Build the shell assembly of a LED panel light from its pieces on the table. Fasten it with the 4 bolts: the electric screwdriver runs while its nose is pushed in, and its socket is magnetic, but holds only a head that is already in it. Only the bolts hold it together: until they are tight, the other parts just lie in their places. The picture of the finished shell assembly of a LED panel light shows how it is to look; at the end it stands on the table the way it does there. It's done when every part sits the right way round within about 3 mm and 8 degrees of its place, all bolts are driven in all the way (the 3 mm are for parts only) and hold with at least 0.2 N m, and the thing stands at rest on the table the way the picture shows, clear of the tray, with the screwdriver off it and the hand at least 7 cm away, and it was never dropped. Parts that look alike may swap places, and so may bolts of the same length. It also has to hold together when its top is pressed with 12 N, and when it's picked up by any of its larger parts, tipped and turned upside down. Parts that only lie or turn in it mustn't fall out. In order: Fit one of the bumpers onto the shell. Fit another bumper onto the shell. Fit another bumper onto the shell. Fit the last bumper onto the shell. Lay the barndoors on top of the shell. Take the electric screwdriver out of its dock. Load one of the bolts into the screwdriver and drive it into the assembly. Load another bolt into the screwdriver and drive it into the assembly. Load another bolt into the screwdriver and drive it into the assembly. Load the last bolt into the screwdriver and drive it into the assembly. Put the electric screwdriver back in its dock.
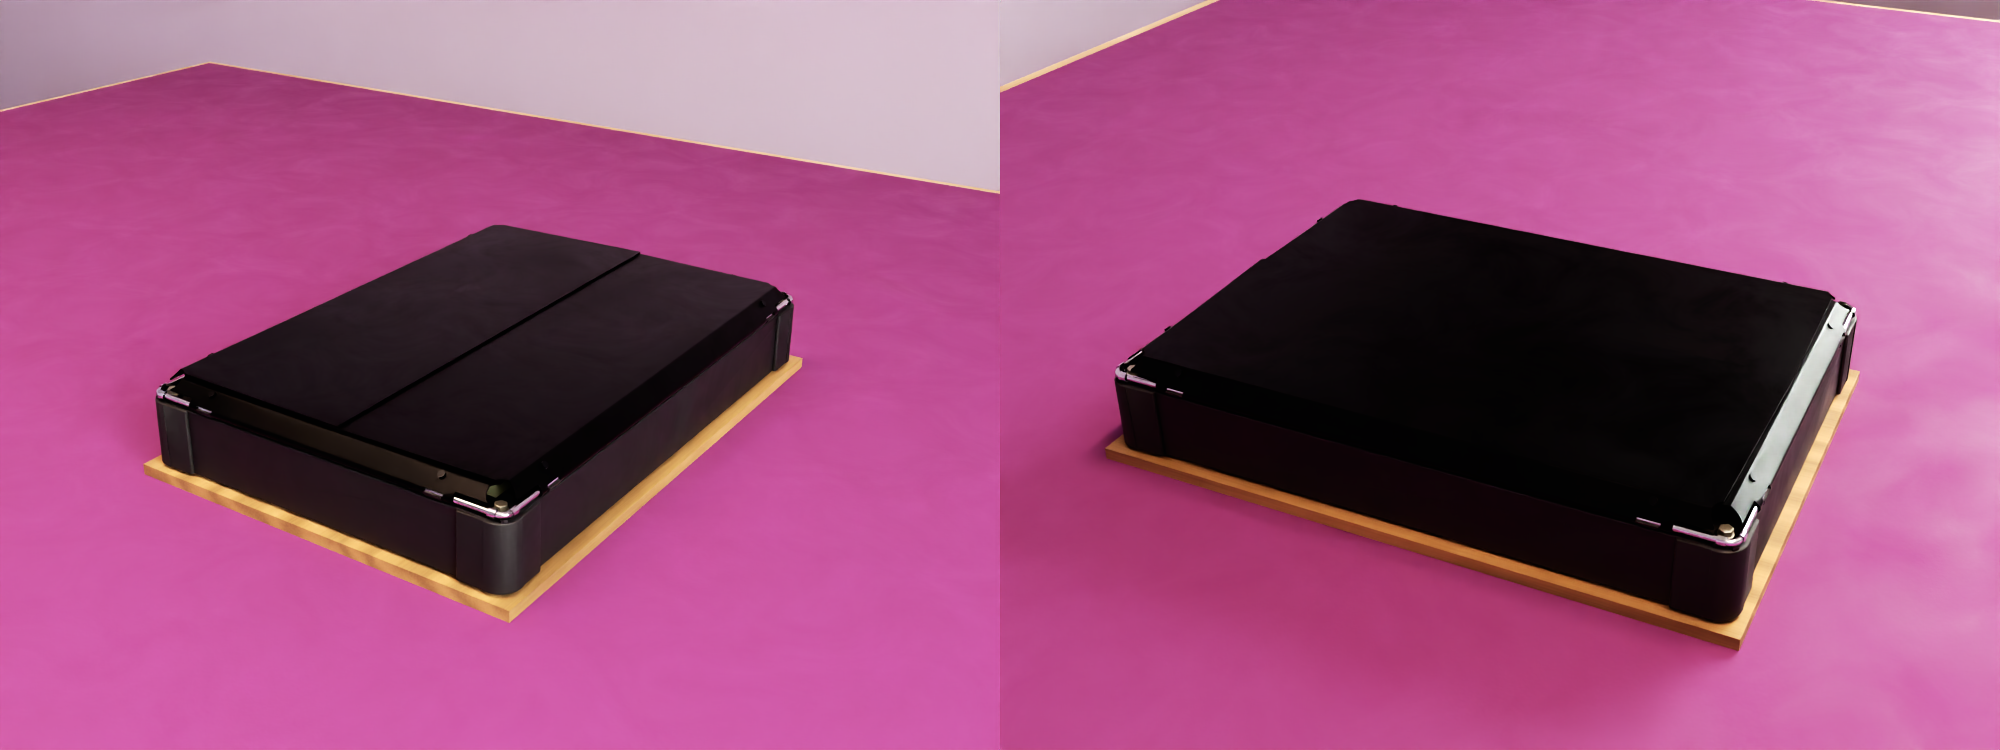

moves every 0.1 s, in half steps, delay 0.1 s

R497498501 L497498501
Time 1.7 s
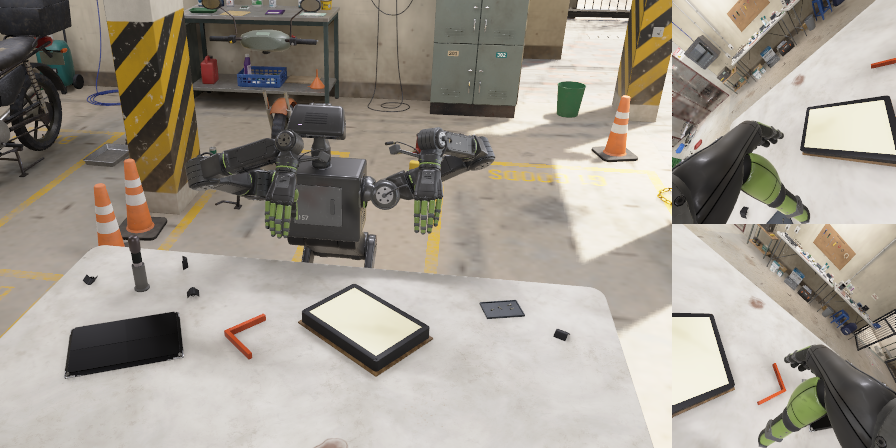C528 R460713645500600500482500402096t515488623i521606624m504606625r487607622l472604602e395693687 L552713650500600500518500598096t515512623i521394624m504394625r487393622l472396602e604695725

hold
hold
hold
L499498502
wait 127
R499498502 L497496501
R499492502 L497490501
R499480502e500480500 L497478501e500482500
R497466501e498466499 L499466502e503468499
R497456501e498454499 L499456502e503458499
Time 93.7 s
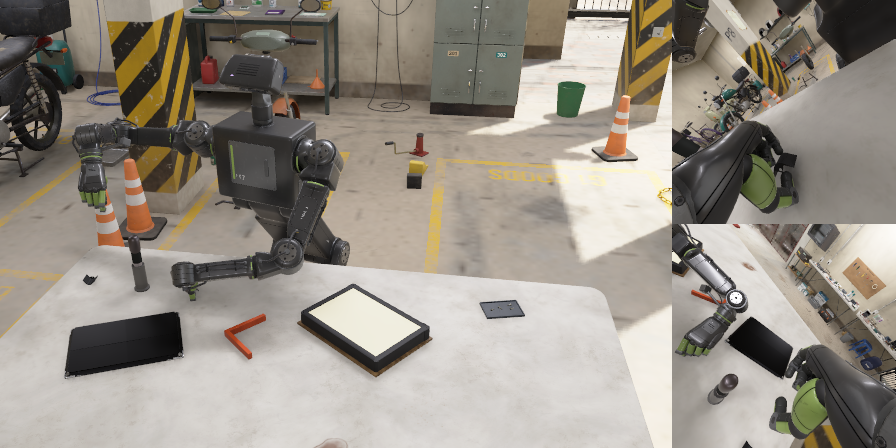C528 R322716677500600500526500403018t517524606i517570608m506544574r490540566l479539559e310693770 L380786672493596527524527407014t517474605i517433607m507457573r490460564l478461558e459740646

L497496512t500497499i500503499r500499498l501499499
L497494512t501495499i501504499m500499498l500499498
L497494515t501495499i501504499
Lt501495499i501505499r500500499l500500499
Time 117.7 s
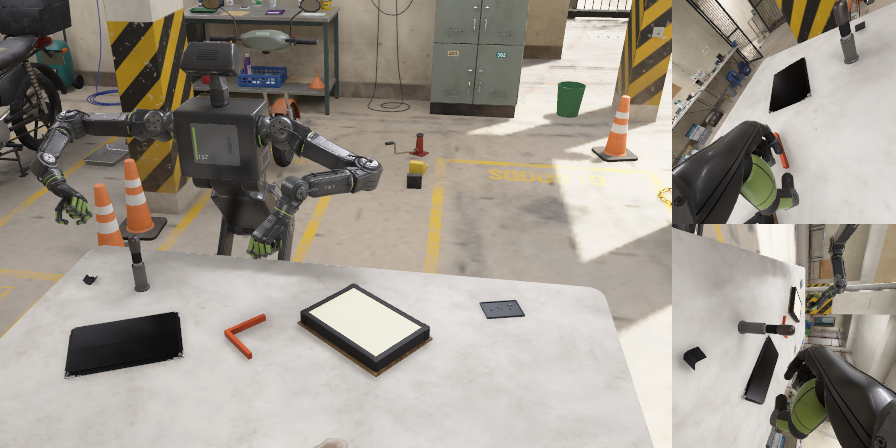C528 R291735686500569428600500500013t517527607i517566608m506543575r490540566l479539559e265690791 L441750662501600499578500563018t517476607i517431607m506456574r490460566l479461560e518712723

hold
hold
hold
hold
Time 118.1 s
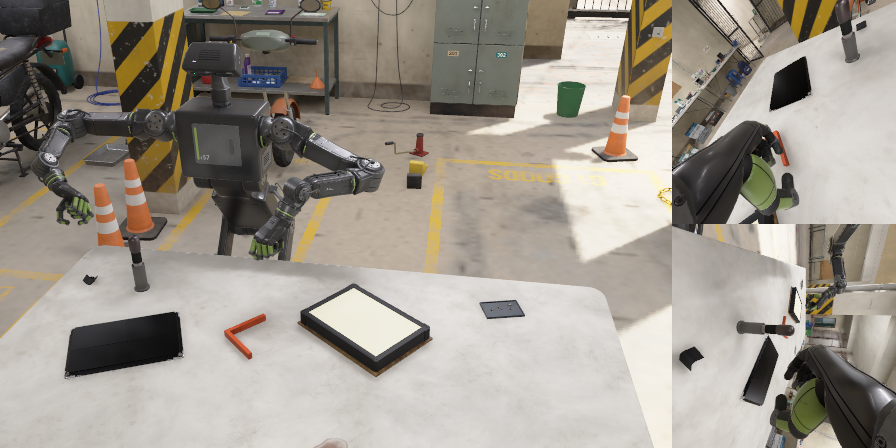C528 R292734685500569428600500500013t517527607i517566608m506543575r490540566l479539559e264690791 L442750661500600500578500563018t517476607i517431607m506456574r490460566l479461560e518712724

hold
hold
hold
hold
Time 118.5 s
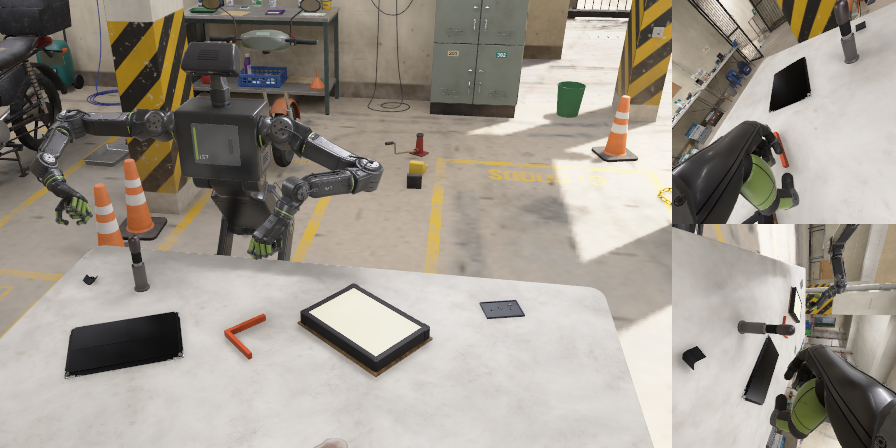C528 R292735685500569428600500500013t517527607i517566608m506543575r490540566l479539559e264690791 L441750661500600500578500563018t517476607i517431607m506456574r490460566l479461560e518712724

hold
R501500503
R501512503
R502528501
R500548500
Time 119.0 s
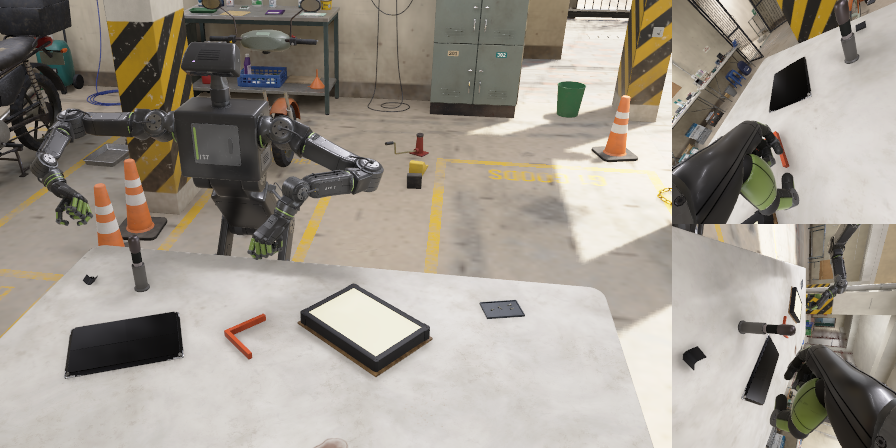C528 R292736685500569428600500500013t517527607i517566608m506543575r490540566l479539559e264690791 L441750661500600500578500563018t517476607i517431607m506456574r490460566l479461560e518712724

R500566500
R503582499
R504588498
R502590501
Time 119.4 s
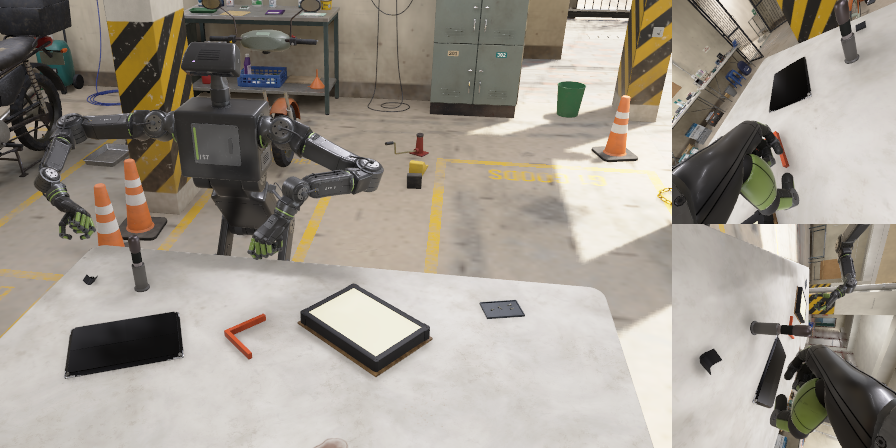C528 R292750685500569428600500500013t517527607i517566608m506543575r490540566l479539559e264695789 L441750661500600500578500563018t517476607i517431607m506456574r490460566l479461560e518712724

R499584502
R499578502
R502570501
R502550501500498500500
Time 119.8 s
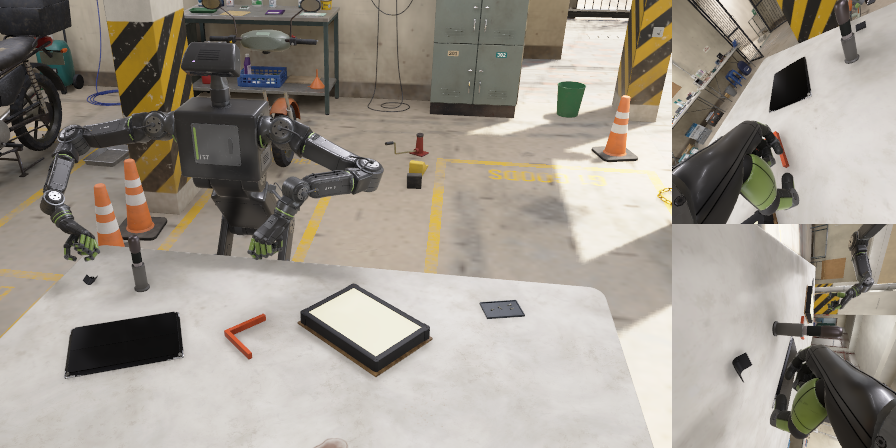C528 R292769685500569428600500500013t517527607i517566608m506543575r490540566l479539559e265705785 L441750661500600500578500563018t517476607i517431607m506456574r490460566l479461560e518712724

R501530503
R499512502
hold
R502498501
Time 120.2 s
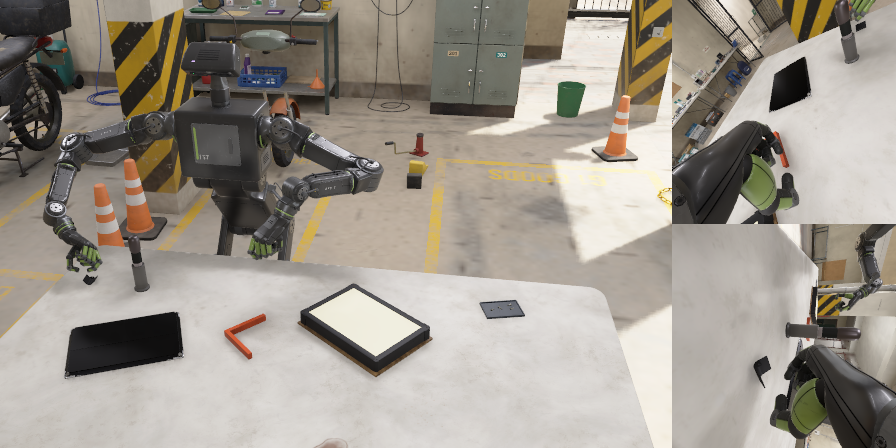C528 R292777685501569428600500501013t517527607i517566608m506543575r490540566l479539559e266710784 L441750661500600500578500563018t517476607i517431607m506456574r490460566l479461560e518712724

hold
hold
hold
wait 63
R499508509
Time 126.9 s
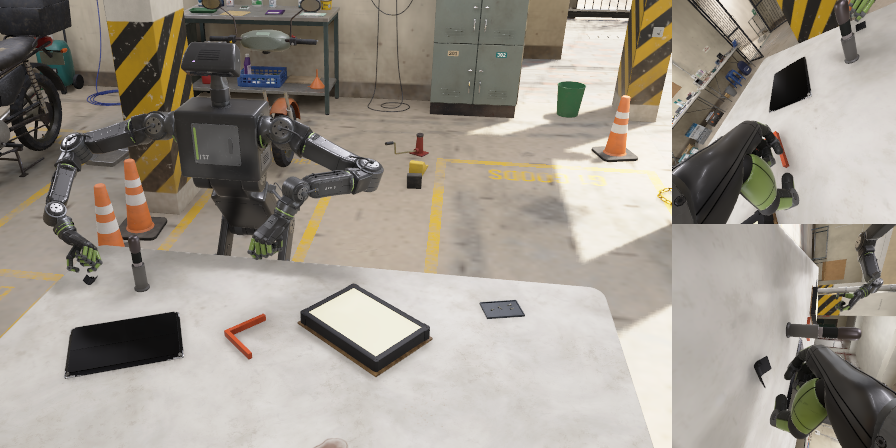C528 R292777684501569428600500501013t517527607i517566608m506543575r490540566l479539559e266710784 L441750661500600500578500563018t517476607i517431607m506456574r490460566l479461560e518712724

R495522518500498500500
R493530517500496500500
R497528508
R501522503
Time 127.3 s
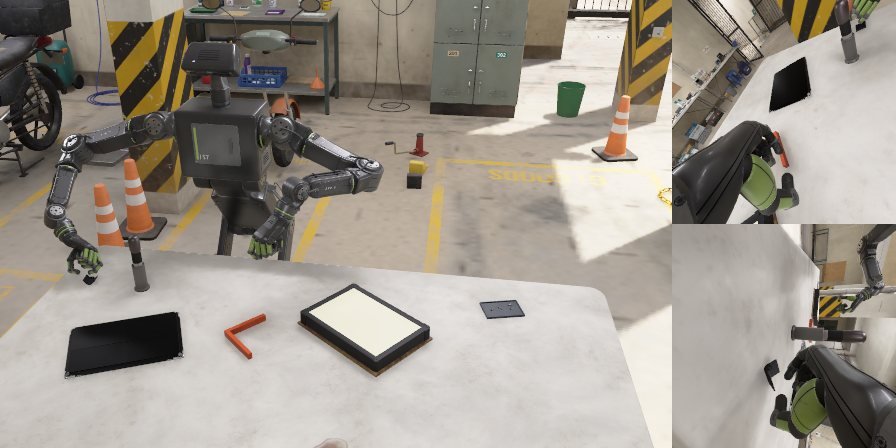C528 R291781687502569428600500502013t517527607i517566608m506543575r490540566l479539559e267711784 L441750661500600500578500563018t517476607i517431607m506456574r490460566l479461560e518712724

R502518501e507520500
R501512503
R501508503t500501500i500499500e505516503
R503504502t500502499i500498499
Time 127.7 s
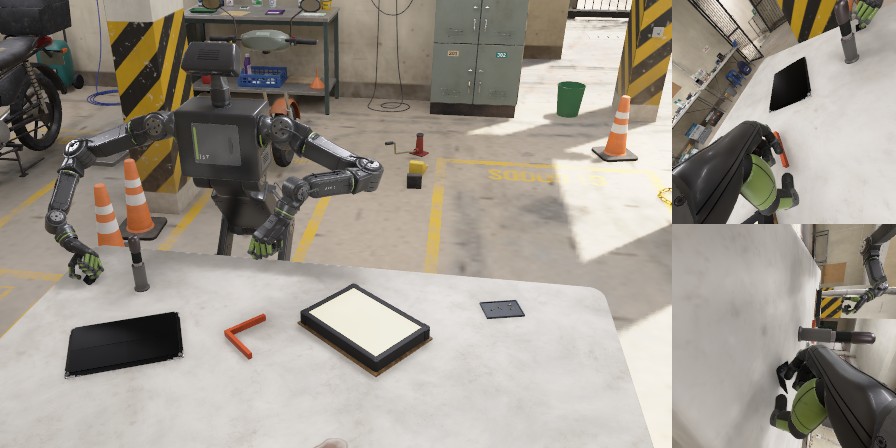C528 R291786687502569428600500503013t517527607i517566608m506543575r490540566l479539559e268715784 L441750661500600500578500563018t517476607i517431607m506456574r490460566l479461560e518712724

R509500501t500504498i500496498m500500498r500501499l500501499
Rt501505498i501495498m500500497r500500497l501500497
Rt501504499m500500497r500500497l501500497
Rt500503499i500497499m500500497r500500497l501500497
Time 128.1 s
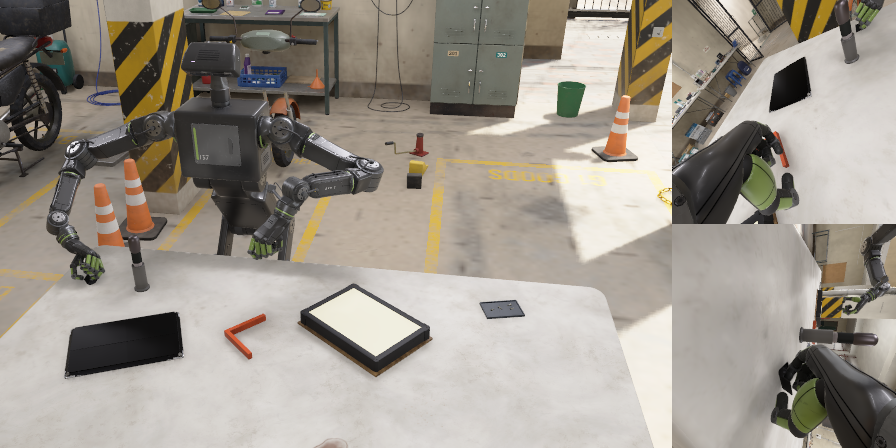C528 R292786687502569428600500503007t517531605i518563606m507543573r490540564l479539558e268717785 L441750661500600500578500563018t517476607i517431607m506456574r490460566l479461560e518712724

Rt500503500i500498500m500500497r500500497l500500498
Rt500503500i500498500m500500497r500500497l500500498
Rt500503500i500497500m500500497r500500497l500500498
Rm500500497r500501497l500501498
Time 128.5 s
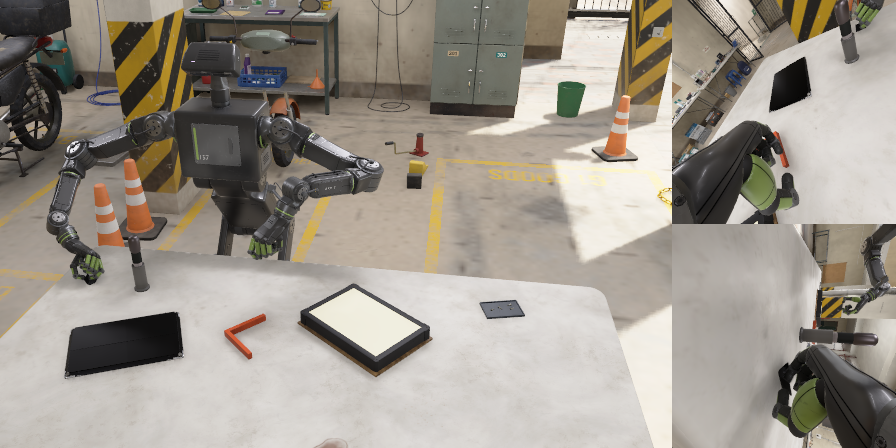C528 R292786687502569428600500503001t518535605i518559606m507543569r490540560l479539554e268717785 L441750661500600500578500563018t517476607i517431607m506456574r490460566l479461560e518712724

Rt500503500i500497500m500500497
Ri500497500m500500497r500501498l500501499
Rt500503499m500501498r500501498l500501499
Ri500497499m500501498
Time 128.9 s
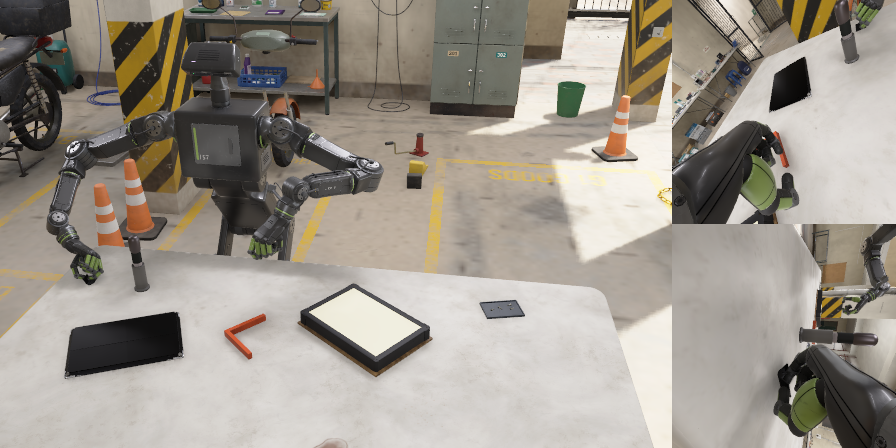C528 R292786687502569428600500503000t518538605i519557606m507543565r490541558l479540552e268717785 L441750661500600500578500563018t517476607i517431607m506456574r490460566l479461560e518712724

Rt500503499m500501499r499501499l500501499
R502494501504500501500i500496499m500501499r499501499
R502484501510500500500
R500478500522510500500t500503499r500501500
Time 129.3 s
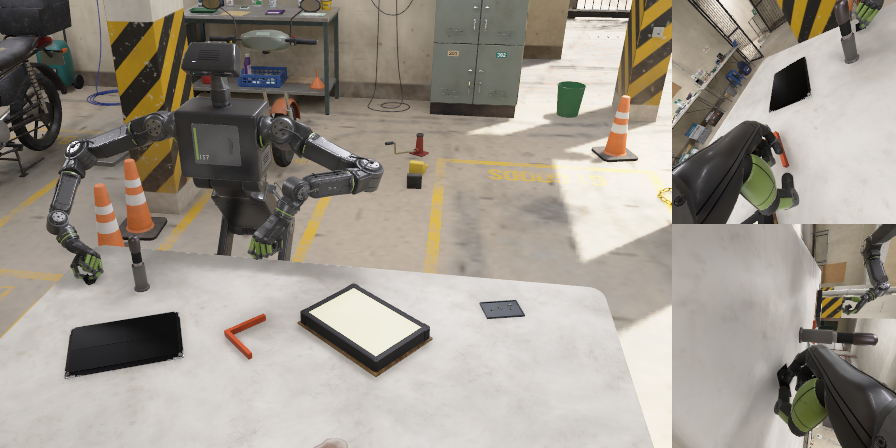C528 R292786687502570429600500503000t518540604i519555606m507545563r490542556l479541551e268716785 L441750661500600500578500563018t517476607i517431607m506456574r490460566l479461560e518712724

R500476500534528499500i500497499
R503478499545542494500
R504480498551550489500t501503499
R503484499556558482500i501497499
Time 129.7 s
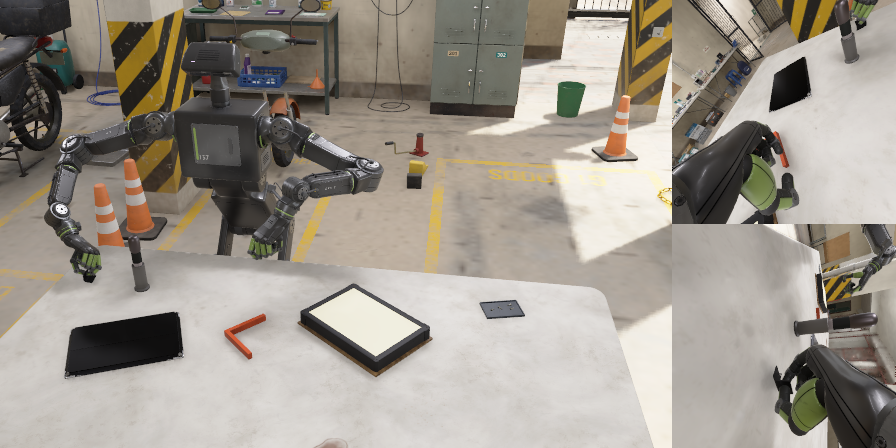C528 R292782688493585448599499485000t517540605i519554606m507545563r490543556l479541551e266710782 L441750661500600500578500563018t517476607i517431607m506456574r490460566l479461560e518712724

R500488500557564473500
R500492500557568466500t501504499i501496498
R500496500554570460500
R500500500549572453500
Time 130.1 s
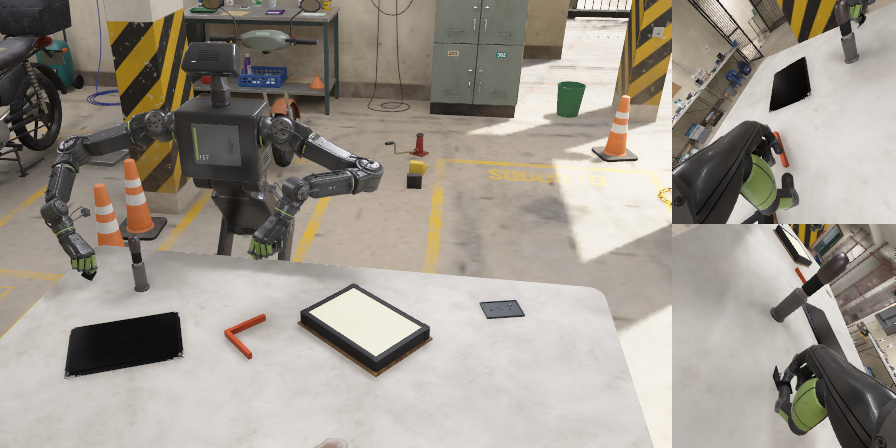C528 R292781689496600491582498442000t518541605i520554607m507545563r490543556l479541551e266710776 L441750661500600500578500563018t517476607i517431607m506456574r490460566l479461560e518712724

R499502502543572447500
R499506502533570445500
R499508502524566444500e503508514
R499510502518558449500
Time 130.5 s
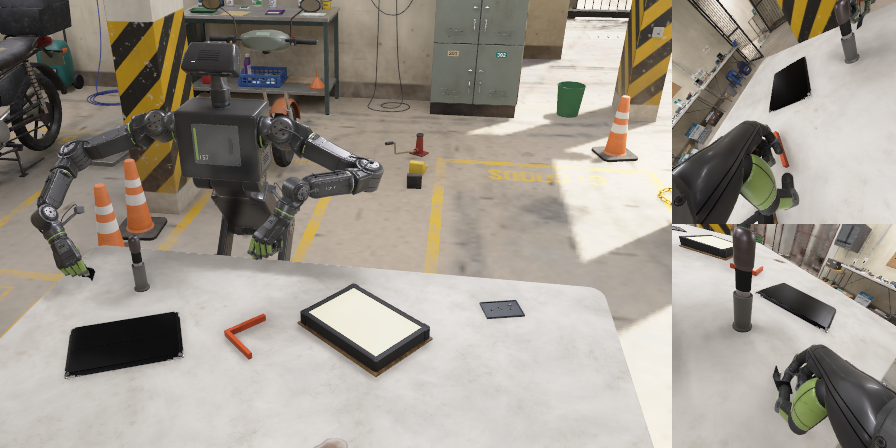C528 R293781690536592515540499408000t518541605i519554607m507545563r490543556l479541551e267713774 L441750661500600500578500563018t517476607i517431607m506456574r490460566l479461560e518712724

R499512502510544461500
R501512503504530473500
R501508503500518486500
R501508503500508493500
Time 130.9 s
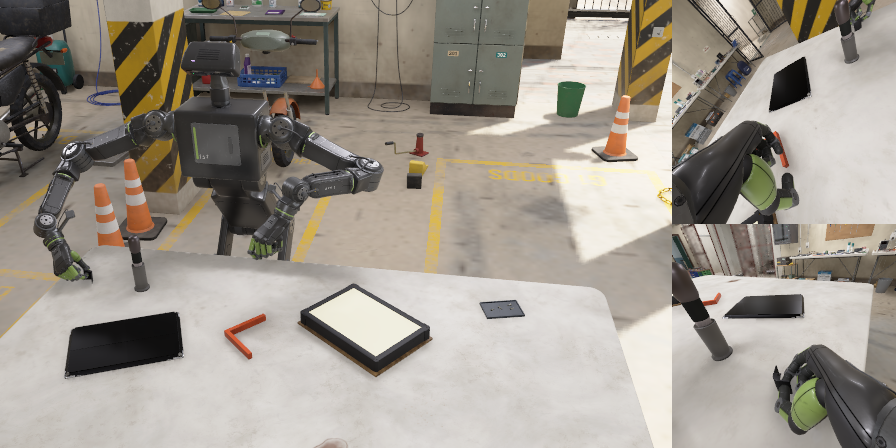C528 R294783689566575505507500400000t518541605i519554607m507545563r490543556l479541551e268716778 L441750661500600500578500563018t517476607i517431607m506456574r490460566l479461560e518712724

R502508501
R502506501
R503504499
R502502501
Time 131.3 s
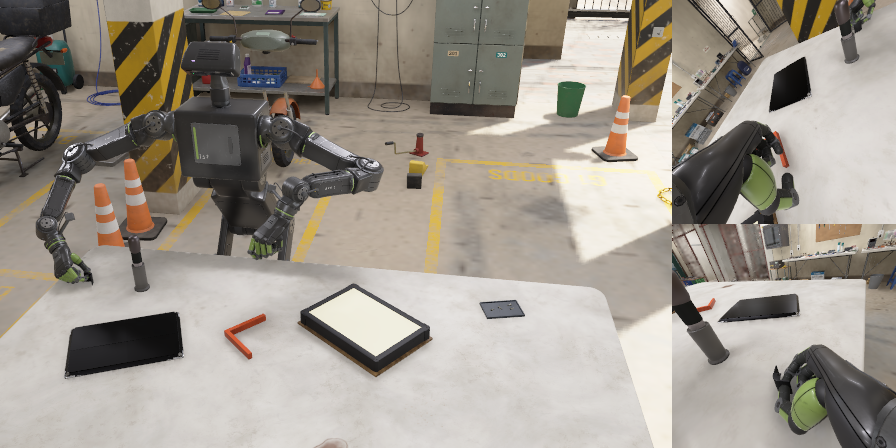C528 R294785689569573502503500400000t518541605i519554607m507545563r490543556l479541551e269717778 L441750661500600500578500563018t517476607i517431607m506456574r490460566l479461560e518712724

hold
hold
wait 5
R502500501
Rt500502499i500497499
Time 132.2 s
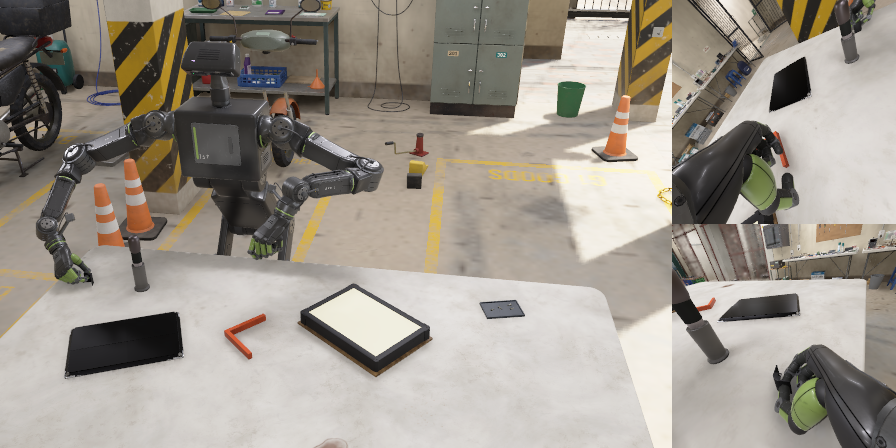C528 R294786689568573503503500400000t518541605i519554607m507545563r490543556l479541551e269718778 L441750661500600500578500563018t517476607i517431607m506456574r490460566l479461560e518712724

R502498501t500501500i500499500
R502496501t500498500i500502500
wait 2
Rt500497500i500502500
Rt500495500i499505500m500499504r500499502l500499502
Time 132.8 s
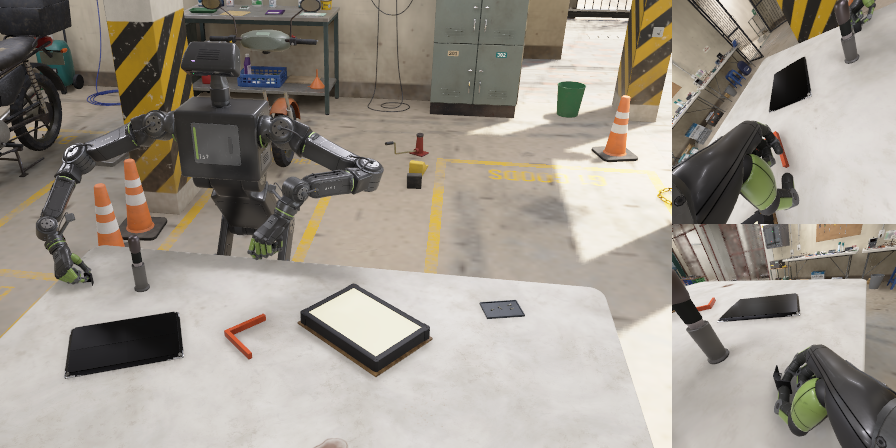C528 R294786689568573503503500400000t518539605i519556607m507545563r490543556l479541551e269717778 L441750661500600500578500563018t517476607i517431607m506456574r490460566l479461560e518712724

Rt500495501i499505501m500499506r500500504l500498505
Rt500496501m500500506r500499504l500499504
Rm500500506r500497504
R501496503501500503500t499496500i499504500m500499505r500498504l500500502
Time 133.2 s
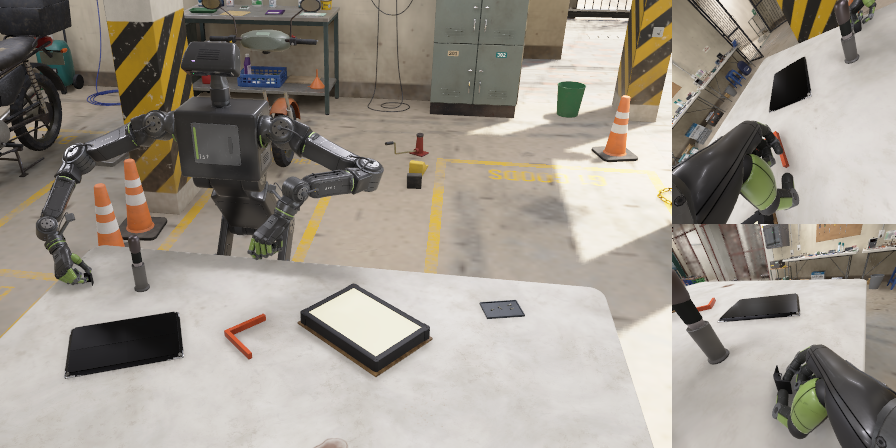C528 R294786689569573503503500400004t518534606i518561608m507544568r490542560l478540555e269717778 L441750661500600500578500563018t517476607i517431607m506456574r490460566l479461560e518712724

R496494502499500509500m500499504r500499505
R494488501498500521500t500497500l500500502
R493480500500500536500l500500502
R493474500498496549500i500499500
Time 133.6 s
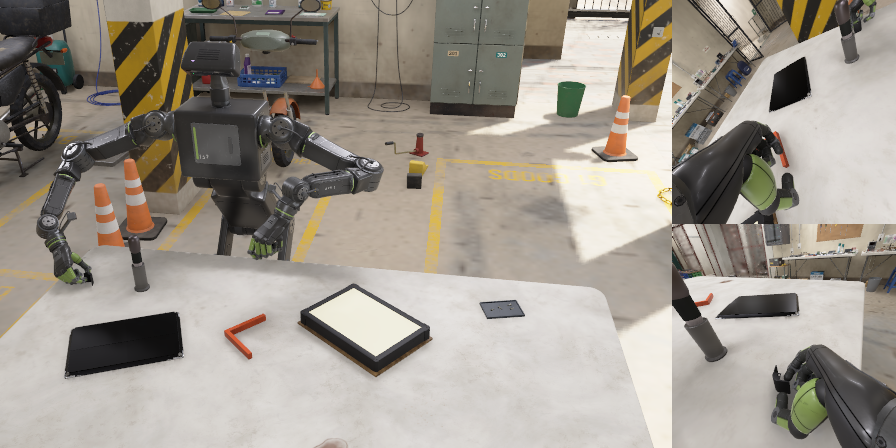C528 R293785689563578502503500400009t517530606i518565608m507543574r490540565l478540557e268715779 L441750661500600500578500563018t517476607i517431607m506456574r490460566l479461560e518712724

R497470498493486556500i500499500
R505470496488472553500t500501500l501499501
R509478494486452539500t500504499i500497499m500500498r500500498l501500500
R509488494489434524500t500505498i501496498m500500497r500500497l501500497
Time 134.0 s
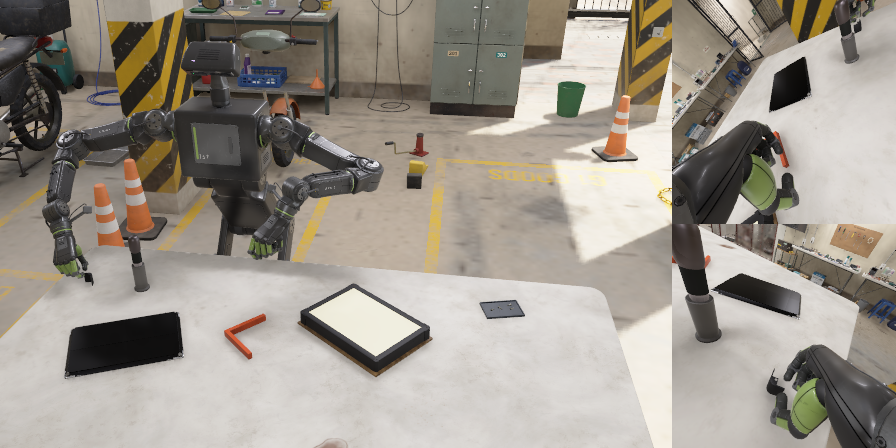C528 R291780689529596503514498401009t518529606i518564608m507543574r490540566l478539559e265706780 L441750661500600500578500563018t517476607i517431607m506456574r490460566l479461560e518712724

R512492493490422515500t500505498i501495498m500500497r500500497
R516492491490418510500t500502499i500497499m500500497r500500497e511530449
R516494491490416508500t500497502i499502502m500500502r500500502l500500502
R516494491490416508500t500497502m500499503r500501503l500499504
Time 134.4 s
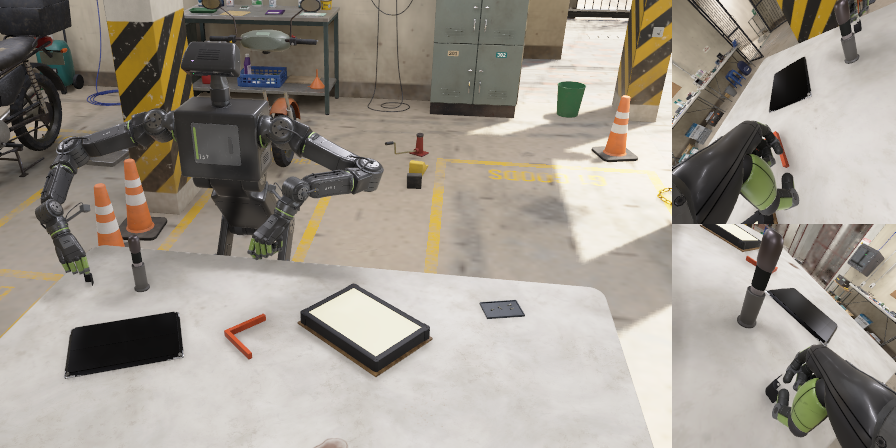C528 R293778687513599506564496423001t518535604i518559606m507543570r490540562l479540556e267711773 L441750661500600500578500563018t517476607i517431607m506456574r490460566l479461560e518712724

R516492491490414508500l500499502
R516492494492416509500m499501502l500500501
R515494496492422509500r500500501
R512496496493434507500m500501501
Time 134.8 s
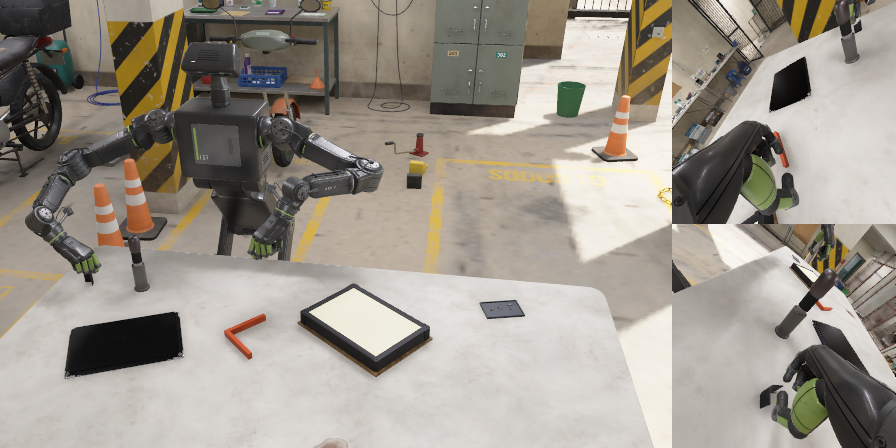C528 R296777685504600504597497476005t518532606i518562608m506543573r490541565l479539559e272716758 L441750661500600500578500563018t517476607i517431607m506456574r490460566l479461560e518712724

R509496497495452504500e517496458
R506496499498470503500
R503498502499486502500
hold
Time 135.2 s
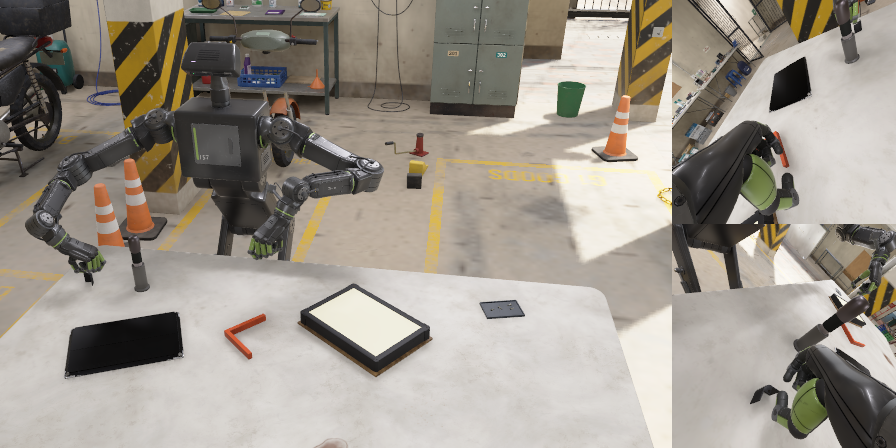C528 R298777684500600500599500514006t518532606i518562608m506544574r490540566l479539559e275716749 L441750661500600500578500563018t517476607i517431607m506456574r490460566l479461560e518712724

hold
hold
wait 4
R500500500
R500504500
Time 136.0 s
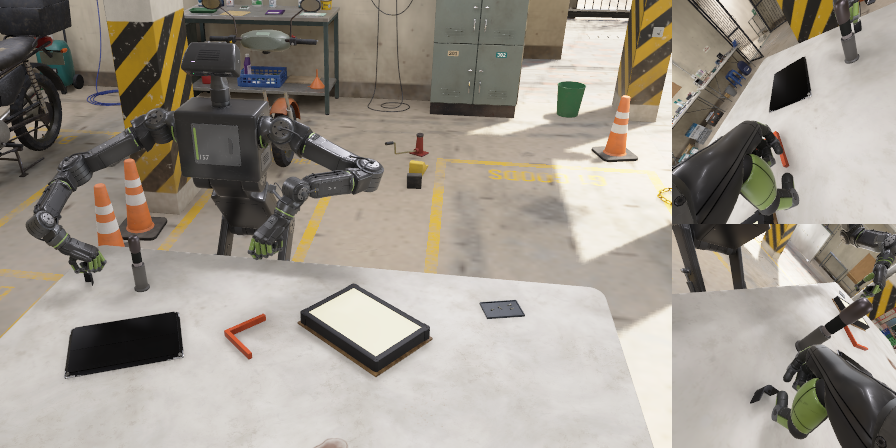C528 R298777684500600500599500515006t518532606i518562608m506544574r490540566l479539559e275717749 L441750661500600500578500563018t517476607i517431607m506456574r490460566l479461560e518712724

R499512502
R499520502
R500522500
R502520501
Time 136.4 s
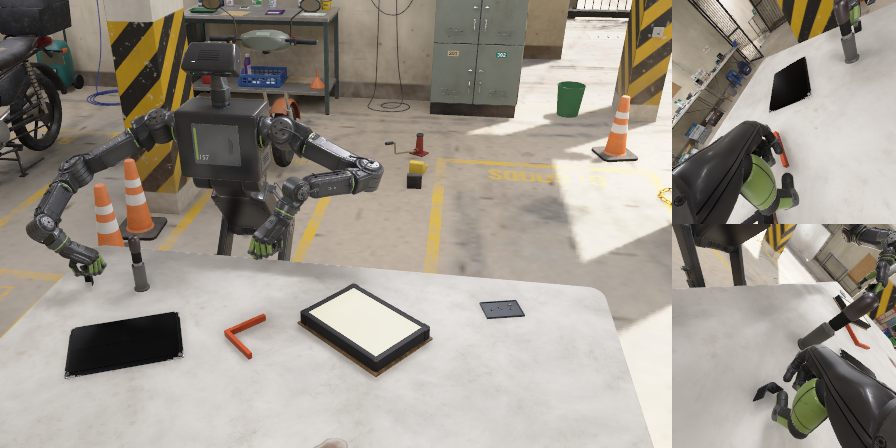C528 R298781684500600500599500515006t518532606i518562608m506544574r490540566l479539559e276718749 L441750661500600500578500563018t517476607i517431607m506456574r490460566l479461560e518712724

R501516503
R499508502
R499502502
hold
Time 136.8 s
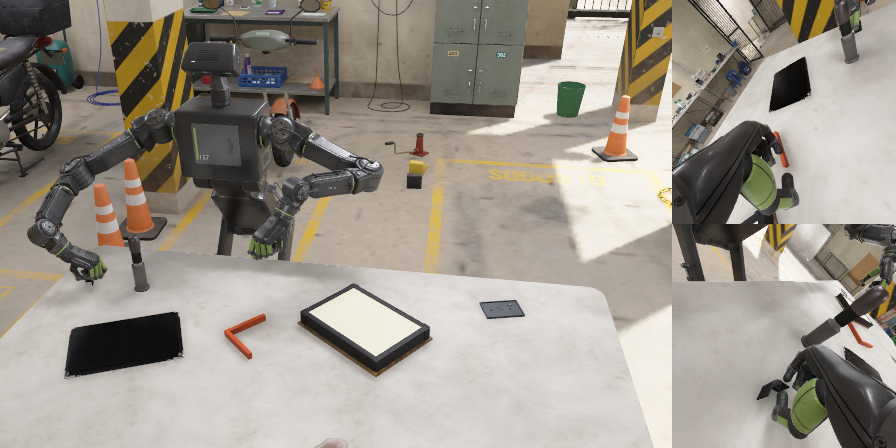C528 R298784684500600500599500515006t518532606i518562608m506544574r490540566l479539559e277719748 L441750661500600500578500563018t517476607i517431607m506456574r490460566l479461560e518712724

Rt500504501i501495500
Rt500502500i500497499r500500499
Rt500505498i501495498m500500497r500500497l500500498
Rt501505497i501496497l501500497
Rm500500497r500500497
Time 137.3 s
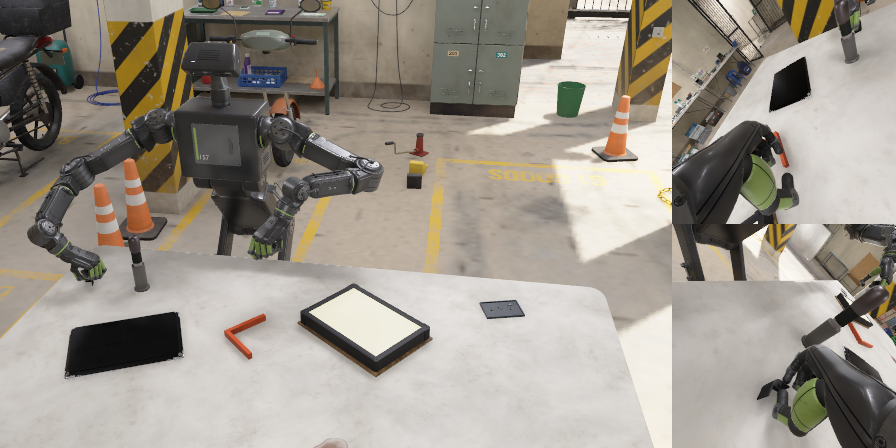C528 R298784684500600500599500515001t518535606i518559607m507544573r490540565l479539559e277719748 L441750661500600500578500563018t517476607i517431607m506456574r490460566l479461560e518712724

Rt500502499i500498499m500500497r500500497l501501497
Rt500501500i500498500m500500497r500500497
Rt500501500m500500497r500500497l500500498
Rt500502500i500498500m500500497r500500497l500500498
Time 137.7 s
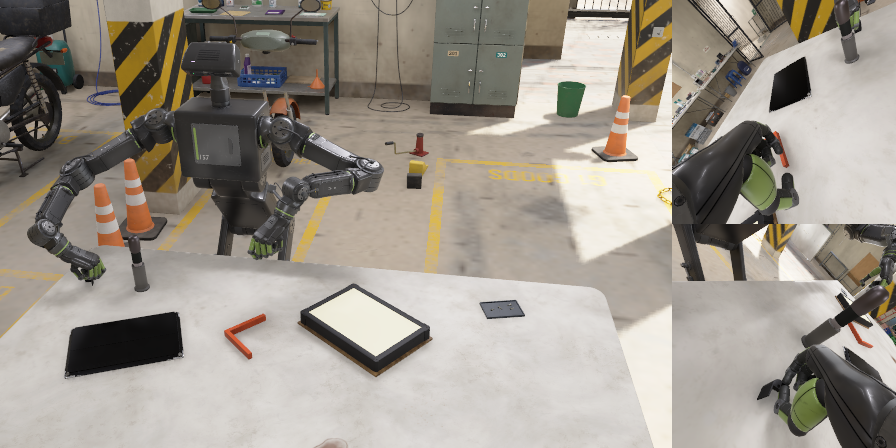C528 R298784684500600500599500515000t518539604i519555605m507544569r490540561l479540555e277719748 L441750661500600500578500563018t517476607i517431607m506456574r490460566l479461560e518712724

Rt500503500i500498500m500500497l500500498
Rm500500497r500501498l500501498
Rt500503499i501497499r500501498
Rm500501498l500501499
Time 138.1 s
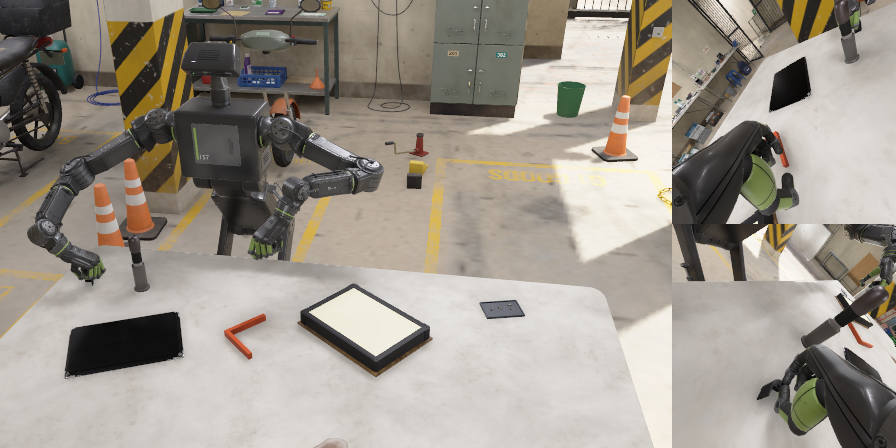C528 R298784684500600500599500515000t518540605i519554606m507544565r490541558l479540552e277719748 L442750661500600500578500563018t517476607i517431607m506456574r490460566l479461560e518712724

R501492503r499501499l500501499
R501482503
R500472500t500503499i500496499r500501499
R500464500r500502499
